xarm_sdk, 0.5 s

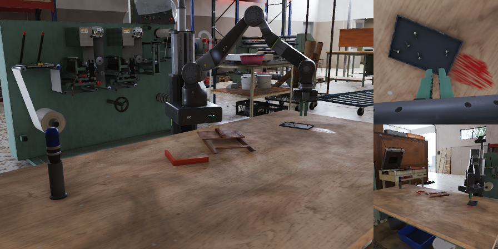R 470 428 74, -5 1 -100, 50 87 -1, 10. Base. Camera 1902 -624 420, -93 29 -23, 30 95 -1
arm.set_servo_cartesian([470.1, 428.0, 73.9, -179.2, -2.6, 150.0])
arm.set_gripper_position(77)
base.move(0.0, 0.0, 0.0)

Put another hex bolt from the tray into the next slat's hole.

arm.set_servo_cartesian([464.5, 463.5, 56.6, -179.5, 4.9, 134.8])
